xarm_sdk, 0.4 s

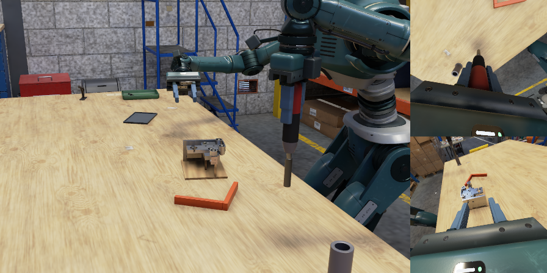R 535 -55 928, -5 93 -37, 100 6 0, 45. L 352 532 1032, 0 -1 -100, -68 -74 1, 31. Base. Camera 585 1378 1267, -7 -95 -31, -100 7 1
right.set_servo_cartesian([534.6, -55.3, 928.2, -179.7, -68.3, 93.0])
right.set_gripper_position(344)
left.set_servo_cartesian([352.0, 531.6, 1032.3, 179.5, -0.3, -42.5])
left.set_gripper_position(239)
base.move(0.0, 0.0, 0.0)

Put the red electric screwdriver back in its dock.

right.set_servo_cartesian([534.6, -55.5, 928.2, -179.7, -68.3, 93.0])
left.set_servo_cartesian([324.4, 623.5, 1033.2, 179.6, -0.1, -42.5])
left.set_gripper_position(2)
